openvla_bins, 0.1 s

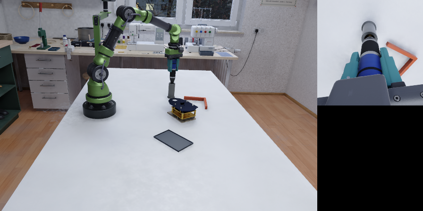R 84 -215 1457, -3 91 41, 84 -20 51, 35. Camera 571, 4 -91 -41

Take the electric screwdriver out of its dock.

129 117 123 128 128 128 0
